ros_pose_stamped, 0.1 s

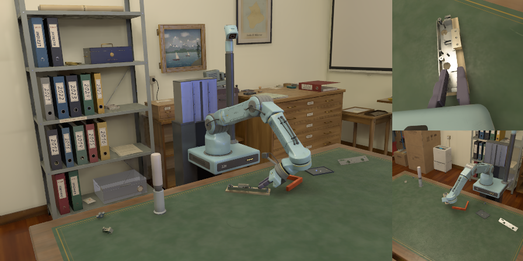R 603 -149 30, -56 -55 -62, -70 72 0, 17. Base. Camera 1629 -1066 608, -84 49 -24, 52 86 -4
pose: {position: {x: 0.6027, y: -0.1485, z: 0.0300}, orientation: {x: 0.339, y: -0.834, z: 0.164, w: 0.404}}
gripper: {position: 0.0175}
base: {forward: 0.0000, left: 0.0000, turn_left: 0.000}

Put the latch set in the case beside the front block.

pose: {position: {x: 0.6027, y: -0.1486, z: 0.0410}, orientation: {x: 0.338, y: -0.834, z: 0.163, w: 0.403}}
